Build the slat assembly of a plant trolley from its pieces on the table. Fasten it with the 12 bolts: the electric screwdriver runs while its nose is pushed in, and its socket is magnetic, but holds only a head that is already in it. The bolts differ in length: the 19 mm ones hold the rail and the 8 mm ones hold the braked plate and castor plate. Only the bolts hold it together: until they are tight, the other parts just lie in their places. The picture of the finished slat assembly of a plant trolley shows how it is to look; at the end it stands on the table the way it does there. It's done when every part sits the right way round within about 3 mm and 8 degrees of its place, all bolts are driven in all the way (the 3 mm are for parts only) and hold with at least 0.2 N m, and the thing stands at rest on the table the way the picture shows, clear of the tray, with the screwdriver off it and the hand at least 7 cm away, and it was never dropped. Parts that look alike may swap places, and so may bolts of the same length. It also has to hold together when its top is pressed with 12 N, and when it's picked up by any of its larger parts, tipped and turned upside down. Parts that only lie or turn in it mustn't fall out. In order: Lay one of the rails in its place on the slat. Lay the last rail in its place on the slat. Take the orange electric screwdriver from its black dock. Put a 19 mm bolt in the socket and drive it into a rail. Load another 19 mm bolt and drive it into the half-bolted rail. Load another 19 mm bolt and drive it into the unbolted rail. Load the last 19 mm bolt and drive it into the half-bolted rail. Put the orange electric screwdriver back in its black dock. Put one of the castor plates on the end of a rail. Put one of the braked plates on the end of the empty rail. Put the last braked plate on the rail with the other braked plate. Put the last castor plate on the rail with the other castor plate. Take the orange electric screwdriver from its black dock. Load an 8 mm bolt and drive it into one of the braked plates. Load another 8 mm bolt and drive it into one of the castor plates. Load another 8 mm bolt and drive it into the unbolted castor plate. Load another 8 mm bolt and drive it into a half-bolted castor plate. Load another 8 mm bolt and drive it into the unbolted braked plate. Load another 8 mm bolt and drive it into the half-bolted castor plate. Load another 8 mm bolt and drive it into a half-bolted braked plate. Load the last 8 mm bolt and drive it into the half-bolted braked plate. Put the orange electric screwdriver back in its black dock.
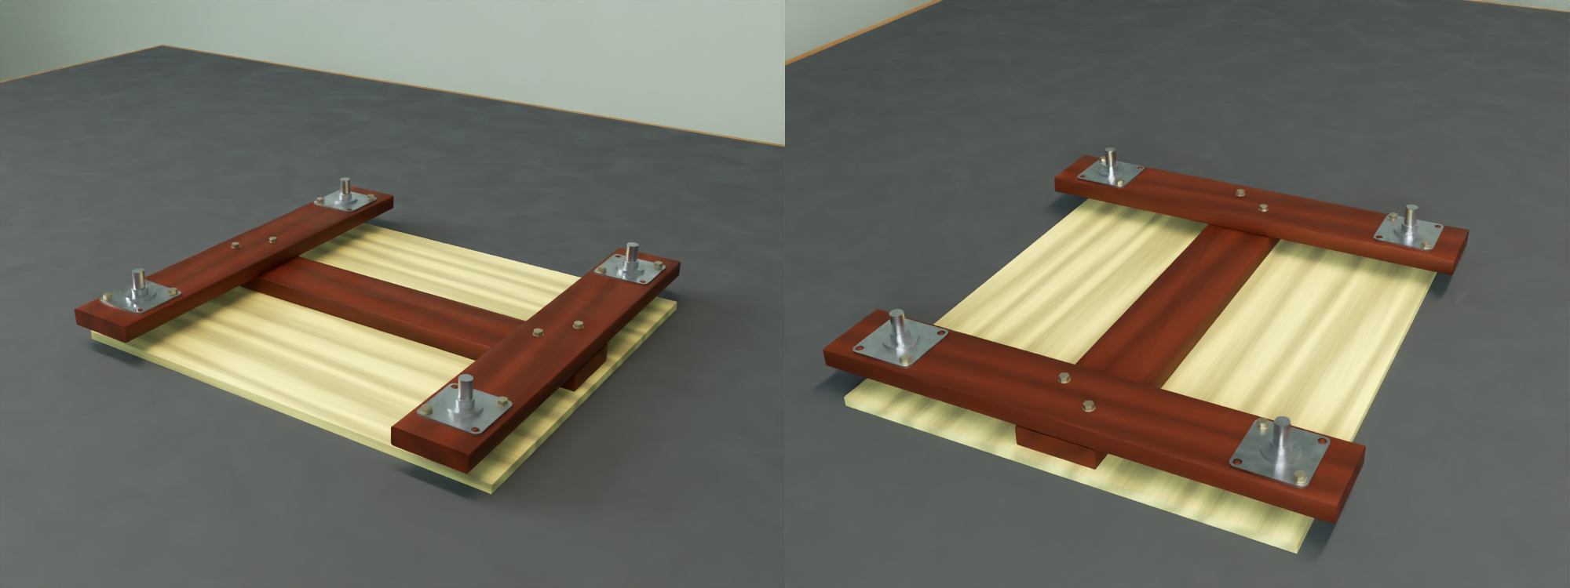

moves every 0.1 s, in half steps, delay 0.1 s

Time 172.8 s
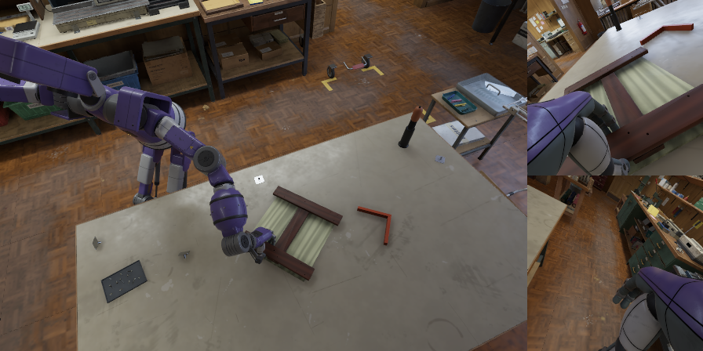C553 R243708392500600501494500400069t515505624i521588626m504588625r487589622e221663487 L491772370512599493447500415042t515478624i521422625m504421625r487421622e446698417

hold
hold
hold
Li500521495
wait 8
Lt501477494i500517497m500505500r500503500
Lt500491498i500506499m500502500r500501500
Lt500501500i500499500m500499500r500499500
Lt500501500i500499500r500499500
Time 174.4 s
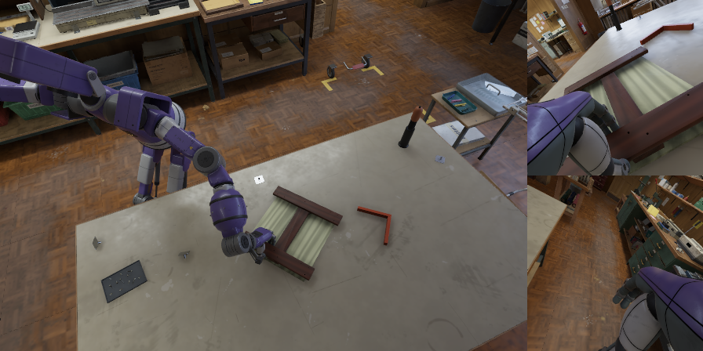C553 R243708392500600500494500400069t515505624i521588626m504588625r487589622e221663487 L491772369512599493447500415043t515479624i521421625m504420625r487420622e446699417

Lt500502500i500499500m500498500r500498500
Lt500502500i500498500m500498500r500497500
Lt500506500i500495500m500495500r500495500
Lt500513500i500489500m500490500r500490500
Lt500513500i500491500r500492500
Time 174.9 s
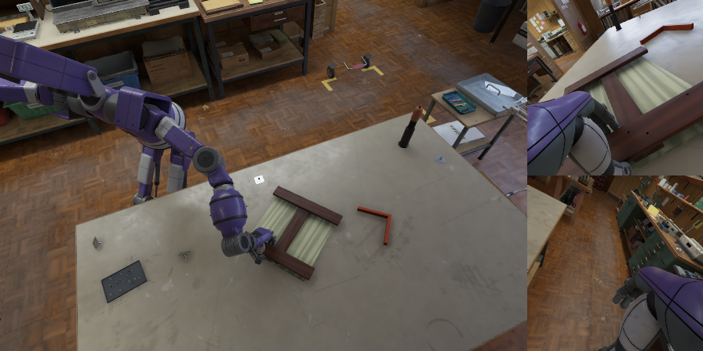C553 R243708392500600501494500400069t515505624i521588626m504588625r487589622e221663487 L491772369512599493447500415053t515484624i521416625m504416625r487415622e446699417

Li500497500m500496500r500497500
Li500502500m500501500
Lt500501500
Lm500502500
L500492500r500501500
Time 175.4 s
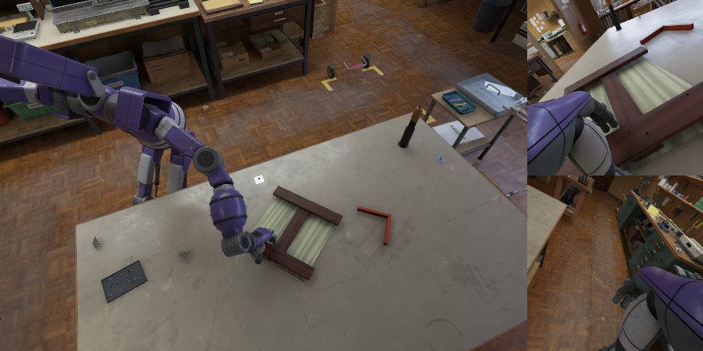C553 R243708392500600501494500400069t515505624i521588626m504588625r487589622e221663487 L491772369512599493447500415069t515495624i521411625m504411625r487410622e446699417

L500482500
L499466498
L496454497
L496440493
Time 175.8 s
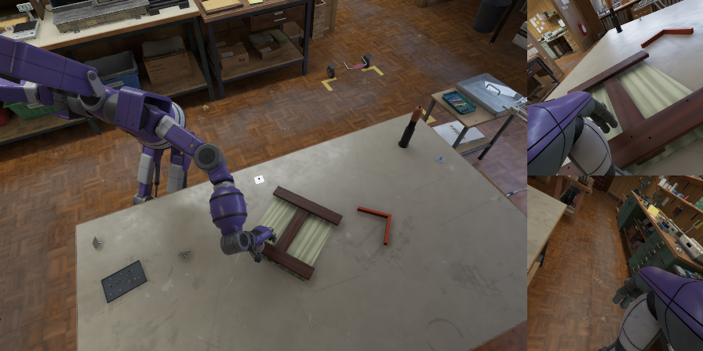C553 R243708392500600501494501400069t515505624i521588626m504588625r487589622e221663487 L491767369512599493447500415068t515495624i521412625m504411625r487411622e447697418

L493430488
L493432486
L491438487
L492450489
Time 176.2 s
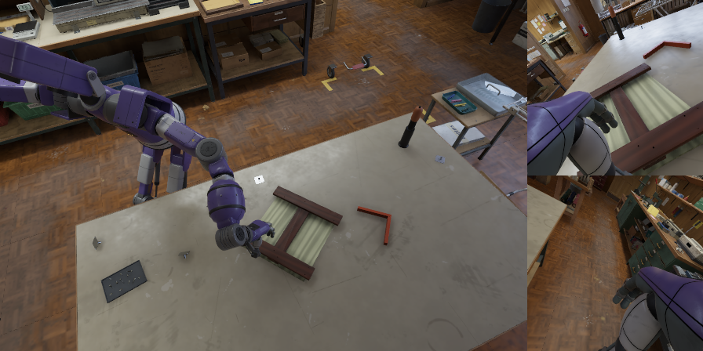C553 R243708392500600501494501400069t515505624i521588626m504588625r487589622e221663487 L489753367512599493447500415068t515495624i521412625m504412625r487411622e448692419

L495462491
L499476494
L499484498
L499492498
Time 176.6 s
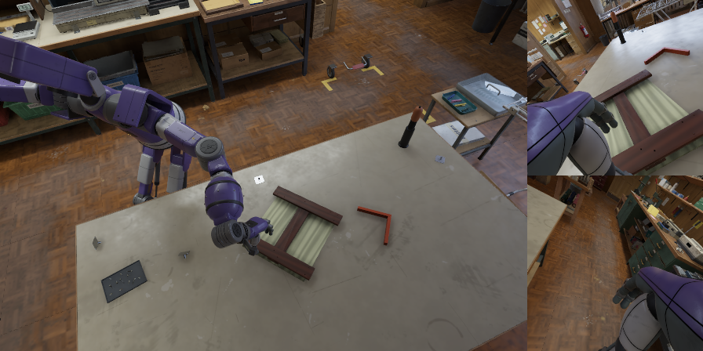C553 R243708392500600501494501400069t515505624i521588626m504588625r487589622e221663487 L489746365512599493447500415068t515495624i521412625m504412625r487411622e448690418

hold
hold
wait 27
L500498500500504500500
L499496503500508500500
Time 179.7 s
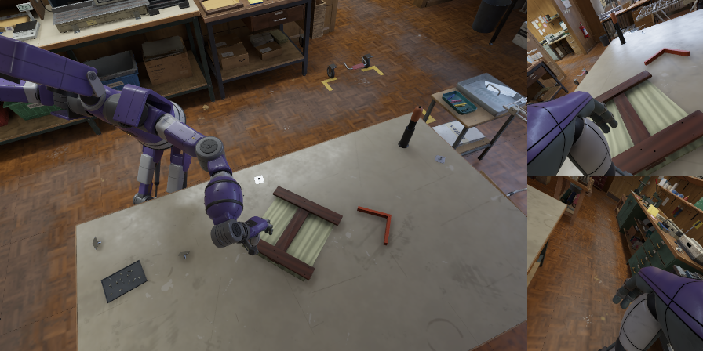C553 R243708392500600501494500400069t515505624i521588626m504588625r487589622e221663487 L488745365512599493447500415068t515495624i521412625m504412625r487411622e448690418

L503494505502514499500
L503490505503522501500
L504486507503530501500
L506486511503536501500
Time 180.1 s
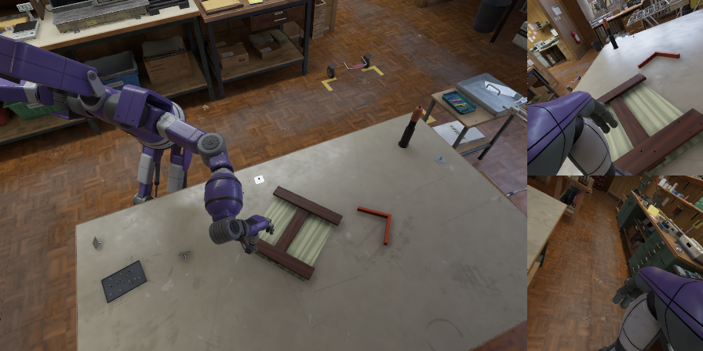C553 R243708392500600501494501400069t515505624i521588626m504588625r487589622e221663487 L489743366511599493438501422068t515495624i521412625m504412625r487411622e451688422

L507486512503538501500
L507484510503538501500e520476542
L506482508504540503500
L505482509504540503500
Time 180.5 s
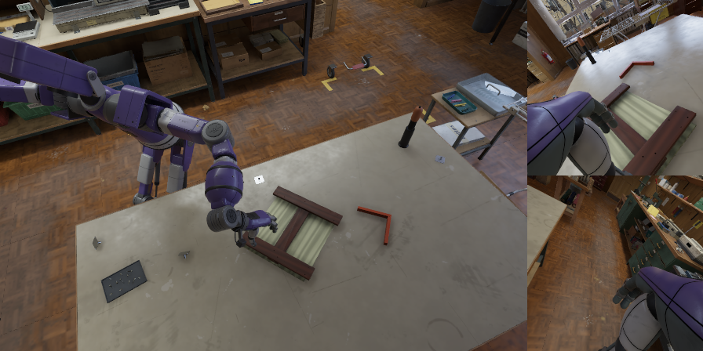C553 R243708392500600500494500400069t515505624i521588626m504588625r487589622e221664487 L490741368509599492421502438068t515495624i521412625m504412625r487411622e455682431

L506482511503538501500
L505484509503538501500e513480543
L502486508504538500500
L499486507503540501500
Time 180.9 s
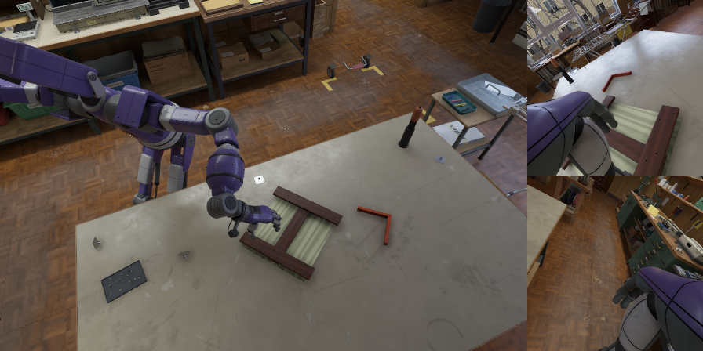C553 R243708392500600501494501400069t515505624i521588626m504588625r487589622e221663487 L491736370506600493406503467068t515495624i521412625m504412625r487411622e458677440

L497486508504540500500
L495482507503538501500
L491484505503538501500
L489484506503540501500
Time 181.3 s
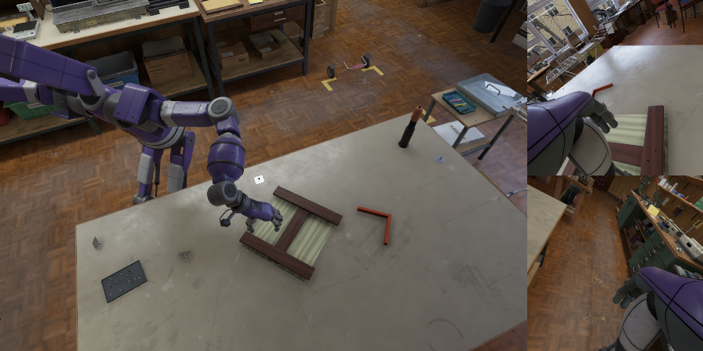C553 R243708392500600501494501400069t515505624i521588626m504588625r487589622e221663487 L490734371504600494400504493068t515495624i521412625m504412625r487411622e460672448

L487484505503540501500
L483484502503540501500
L478486500503538501500
L476486501503538501500
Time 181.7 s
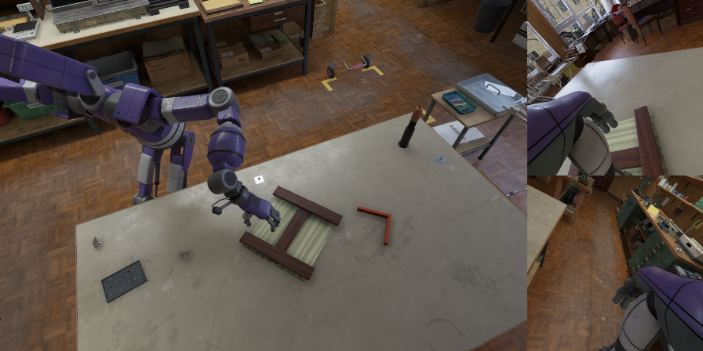C553 R243708392500600501494500400069t515505624i521588626m504588625r487589622e221663487 L487730372502600495403503526068t515495624i521412625m504412625r487411622e460669456

L470484500503540501500
L466482500501538502500
L459482499501538502500
L453484497503538501500e498502522
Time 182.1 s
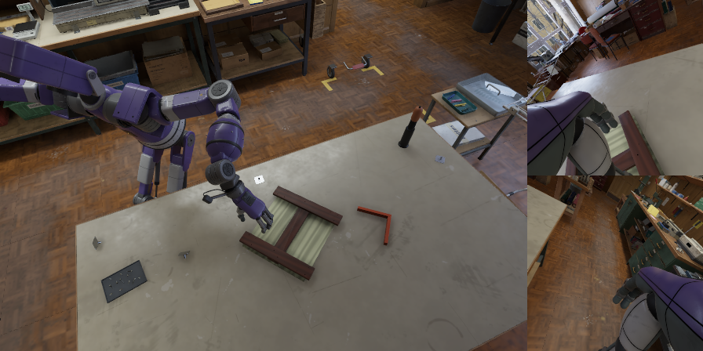C553 R243708392500600501494500400069t515505624i521588626m504588625r487589622e221663487 L481726372501600497415502552068t515495624i521412625m504412625r487411622e460666462

L448486496503538501500
L441486495503538501500
L430484492501540502500
L421486487501540502500
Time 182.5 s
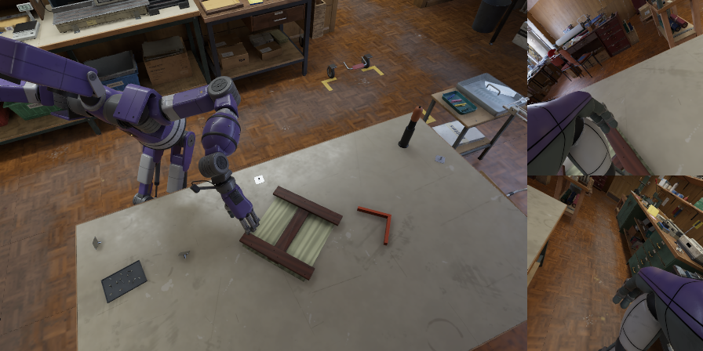C553 R243708392500600500494500400069t515505624i521588626m504588625r487589622e221663487 L469723372500600499433501574068t515495624i521412625m504412625r487411622e459666466

L412484483501540502500
L407486481503536501500
L400488482503536501500e504512473
L394490483500536500500
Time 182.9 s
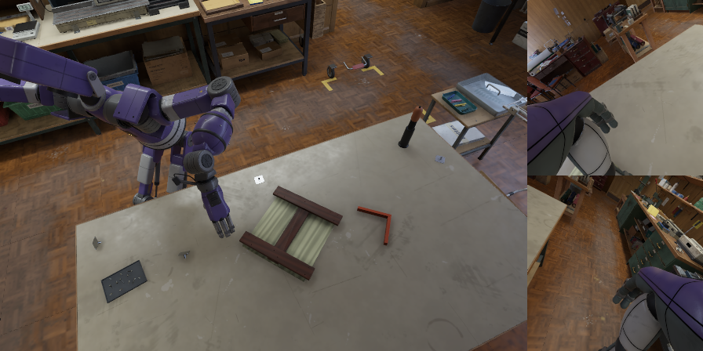C553 R243708392500600500494500400069t515505624i521588626m504588625r487589622e221663487 L451720369500600500457500590068t515495624i521412625m504412625r487411622e459666464

L392488484498534501500
L387488483501534502500
L388490480501534502500
L387490478500534500500
